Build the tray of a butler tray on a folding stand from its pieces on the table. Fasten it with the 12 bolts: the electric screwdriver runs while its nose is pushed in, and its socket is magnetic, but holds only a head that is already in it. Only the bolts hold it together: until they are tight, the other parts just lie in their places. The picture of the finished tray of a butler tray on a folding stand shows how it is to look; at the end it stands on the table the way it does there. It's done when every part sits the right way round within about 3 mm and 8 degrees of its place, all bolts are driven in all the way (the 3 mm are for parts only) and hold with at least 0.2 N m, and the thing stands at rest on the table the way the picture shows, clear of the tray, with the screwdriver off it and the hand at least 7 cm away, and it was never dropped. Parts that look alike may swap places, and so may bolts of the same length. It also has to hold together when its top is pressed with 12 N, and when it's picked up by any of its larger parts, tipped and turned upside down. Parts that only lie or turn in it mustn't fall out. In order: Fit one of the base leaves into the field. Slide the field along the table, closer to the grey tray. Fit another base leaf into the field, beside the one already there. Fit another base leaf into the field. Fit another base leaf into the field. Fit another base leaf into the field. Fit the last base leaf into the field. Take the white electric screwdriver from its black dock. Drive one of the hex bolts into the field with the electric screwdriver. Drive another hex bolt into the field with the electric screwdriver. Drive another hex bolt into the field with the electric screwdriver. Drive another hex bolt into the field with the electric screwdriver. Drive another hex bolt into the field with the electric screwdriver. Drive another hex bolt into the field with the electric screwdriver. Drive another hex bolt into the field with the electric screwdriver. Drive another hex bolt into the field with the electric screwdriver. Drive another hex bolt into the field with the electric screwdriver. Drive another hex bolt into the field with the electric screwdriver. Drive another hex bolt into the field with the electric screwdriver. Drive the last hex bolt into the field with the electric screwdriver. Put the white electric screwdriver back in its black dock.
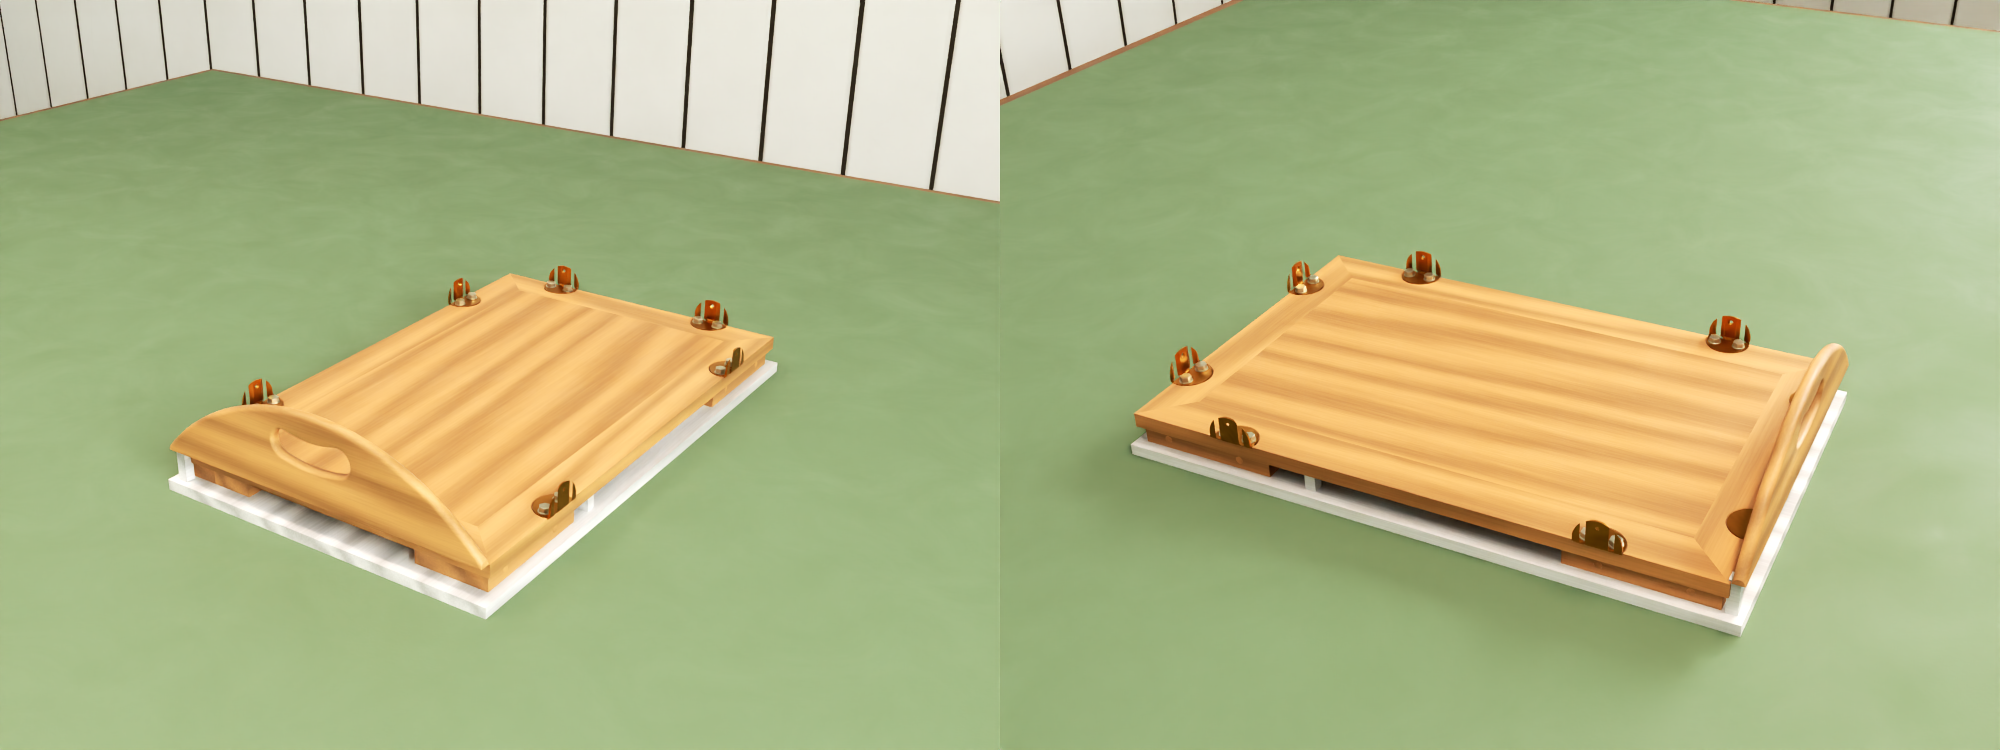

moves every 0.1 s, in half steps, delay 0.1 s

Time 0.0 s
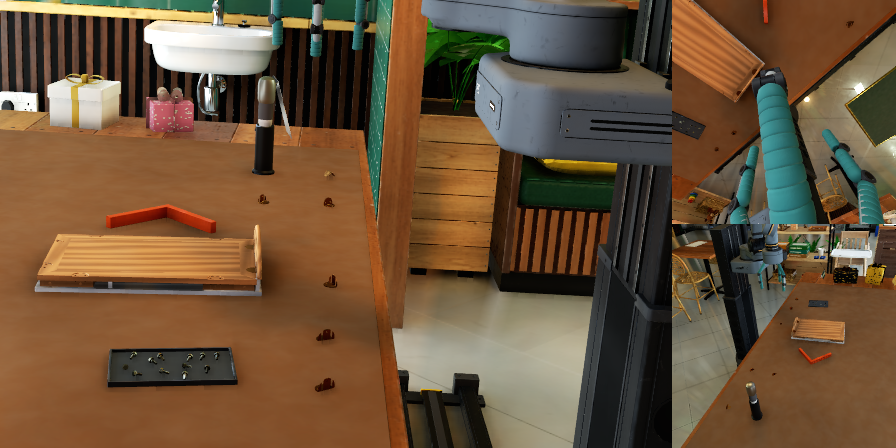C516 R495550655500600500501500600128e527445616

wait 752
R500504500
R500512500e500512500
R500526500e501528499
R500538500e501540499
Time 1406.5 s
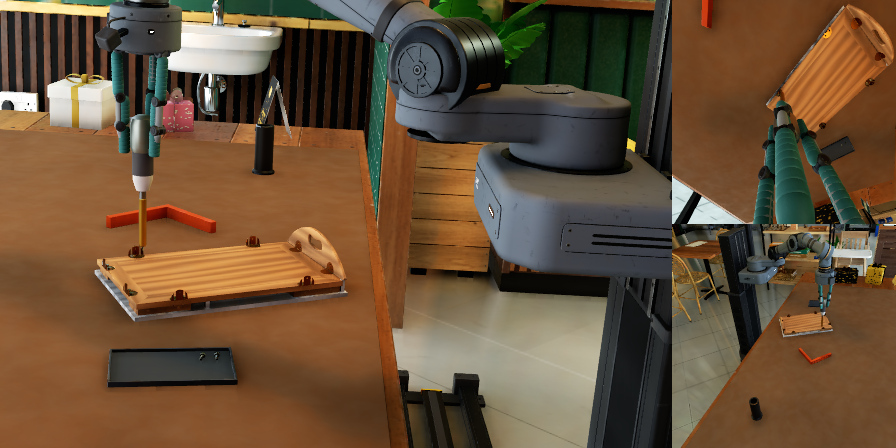C516 R434583627498600502595501531037e481508589

R499504501
R500504503
R500504500
R500504500
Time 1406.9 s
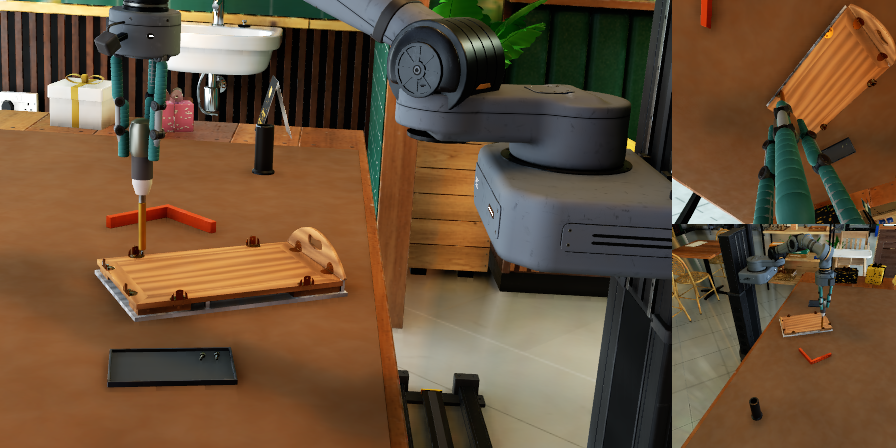C516 R434585627498600502595501531037e481509589

R498502504497500500500
R500504508494500497500
R498504510494500497500
R498506510493500498500
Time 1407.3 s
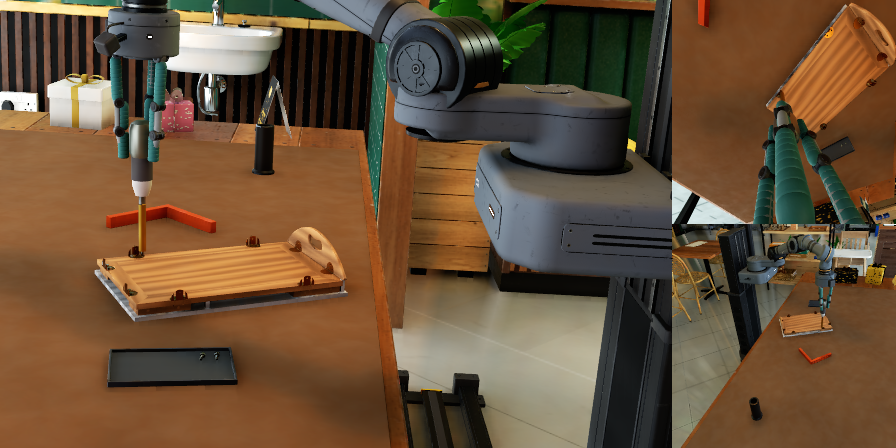C516 R433586628500600499595501531037e480510591

R498508507494500497500
R498510504
R500510500
R500510500
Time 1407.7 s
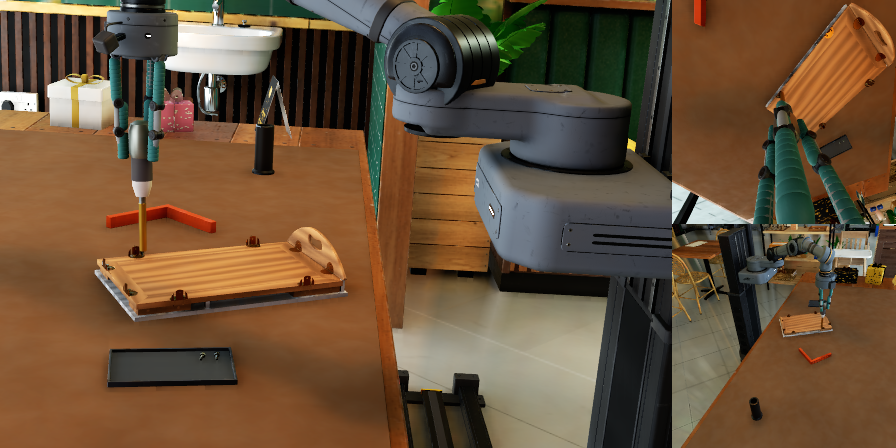C516 R433586629501600496595500531037e479512596

R500512500500500500500
hold
R501512499
R501508499
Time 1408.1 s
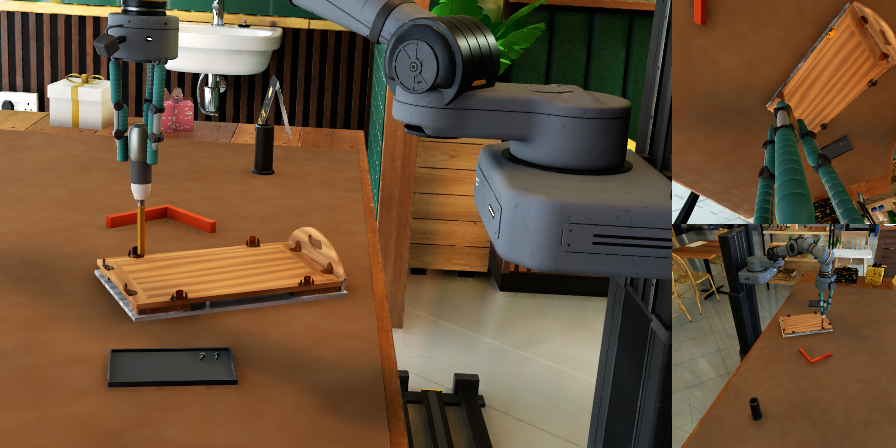C516 R433587629500600496595501531037e479513596

R501512499
R500514500
R501514499
hold
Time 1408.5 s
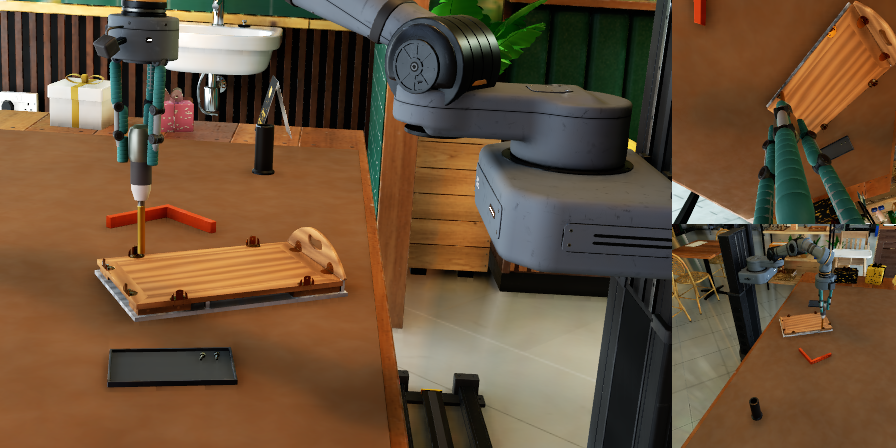C516 R433588629500600496595502531037e479513596

hold
hold
R499500501500500500500
hold
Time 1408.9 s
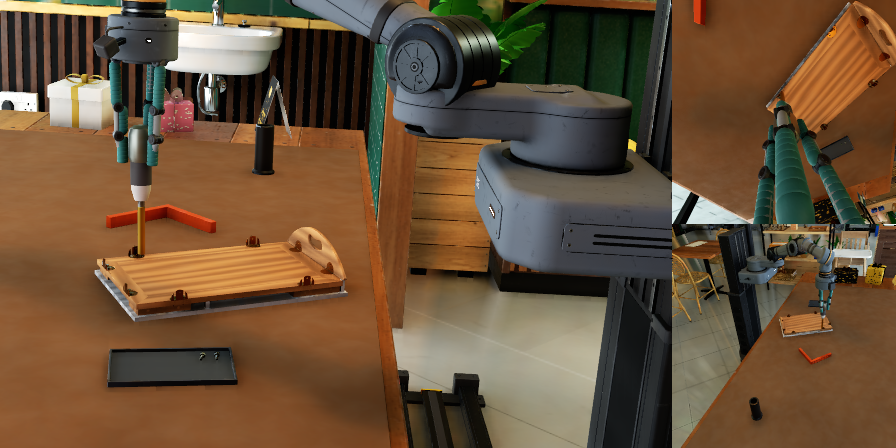C516 R433588629500600496595501531037e479513596

hold
hold
hold
hold
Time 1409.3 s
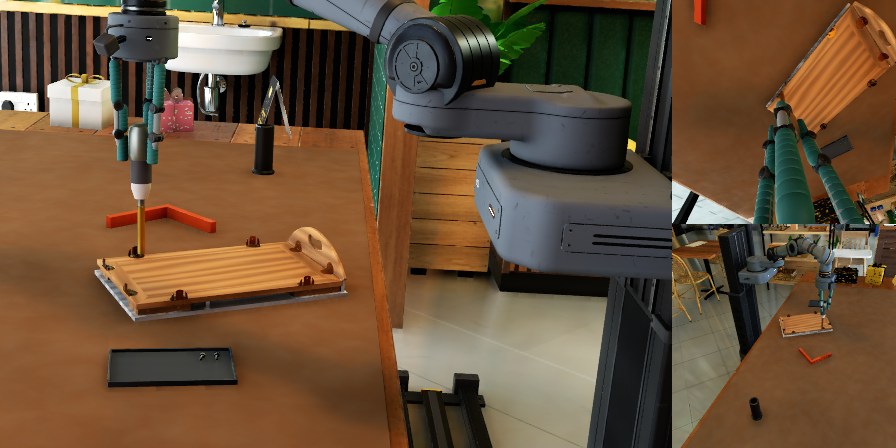C516 R433587629500600496595501531037e479513596

hold
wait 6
R499510499
R499512499
hold
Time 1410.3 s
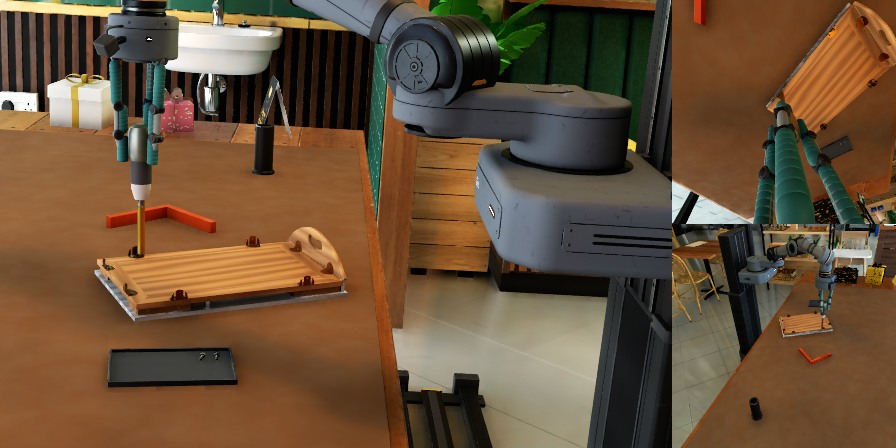C516 R433587629500600496595501531037e479513596

hold
hold
hold
hold
